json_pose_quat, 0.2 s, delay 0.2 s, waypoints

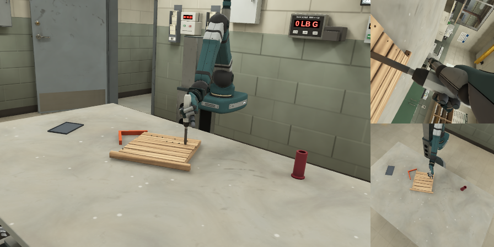R 219 -618 151, -34 -87 -36, 91 -39 9, 0, tips 64 96 78, 21 32 68, 5 34 62. Base. Camera 977 -1580 501, -57 77 -29, 79 60 6
{"arm": {"position": [0.219, -0.618, 0.151], "rotation": [0.342, 0.704, 0.432, -0.449], "gripper": 0.000, "thumb": [0.064, 0.096, 0.078], "index": [0.021, 0.032, 0.068], "middle": [0.005, 0.034, 0.062]}, "base": [0.000, 0.000, 0.000]}

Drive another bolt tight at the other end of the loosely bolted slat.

{"arm": {"position": [0.219, -0.618, 0.150], "rotation": [0.339, 0.704, 0.431, -0.452], "thumb": [0.064, 0.095, 0.079], "index": [0.022, 0.034, 0.064], "middle": [0.005, 0.038, 0.054]}, "base": [0.000, 0.000, 0.001]}
